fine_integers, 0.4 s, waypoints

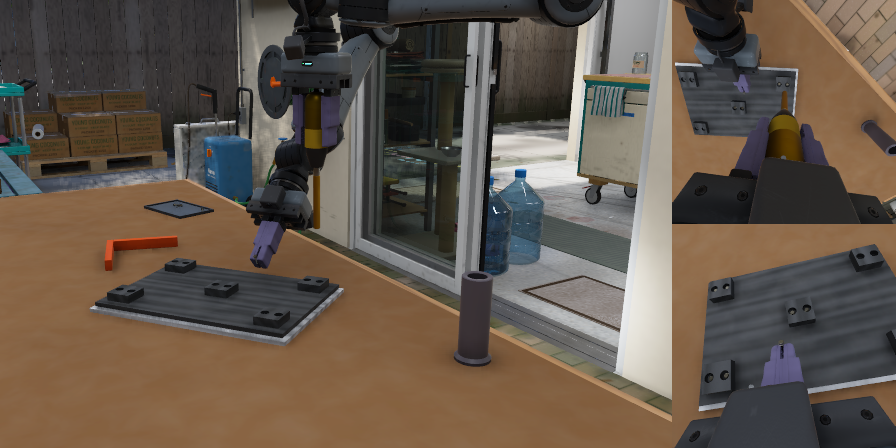R 227 88 53, 51 53 -68, 72 -69 -1, 2. L 156 155 256, 0 0 -100, -63 78 0, 35. Base. Camera 517 1144 400, -36 -90 -26, -93 37 1
22678,8832,5334,-24102,-10220,-10524,180,15582,15529,25583,-10528,29588,-65,3519,0,0,0

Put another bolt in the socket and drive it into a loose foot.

22131,8335,8571,-21898,-9253,-13296,0,18923,12586,27738,-14291,28019,39,2565,6,7,-4
